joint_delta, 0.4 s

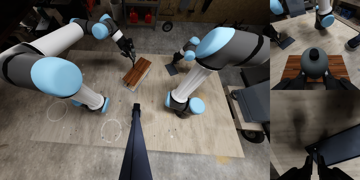R joints -16 16 121 135 76 -102, 566 -363 44, 2 24 -97, -100 7 0, 10. L joints 9 -1 107 85 46 -119, 408 59 283, -36 -64 -68, -87 50 -1, 31. Camera -103 4 839, 37 3 -93, 7 -100 0

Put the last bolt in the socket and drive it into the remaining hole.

R500509510523497522500 L500500499498500499479
